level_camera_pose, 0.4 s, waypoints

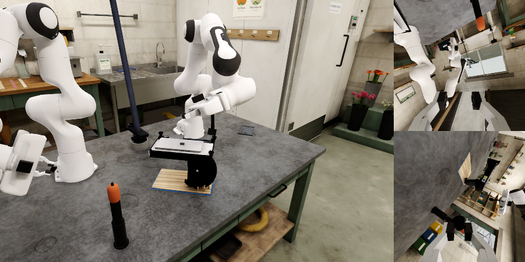R -495 446 674, 82 46 34, 28 -84 46, 15. L -32 288 781, -88 29 -37, 27 -33 -90, 37. Camera 649, 1 41 91, 100 -2 0
R376611419582546534528416546015 L492572445412529463527467410037

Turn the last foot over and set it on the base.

R414596426593503538491405531009
